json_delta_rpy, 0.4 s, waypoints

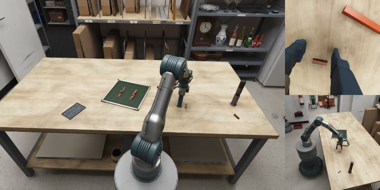R 572 -257 33, 10 -3 -99, 96 -26 10, 66. Base. Camera -472 14 926, 77 2 -63, 3 -100 1

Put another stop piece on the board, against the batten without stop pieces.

{"arm": {"position": {"x": -8.2, "y": -31.5, "z": -3.1}, "rotation": {"roll": -0.3, "pitch": -0.2, "yaw": -1.0}, "grip": 0.59}}
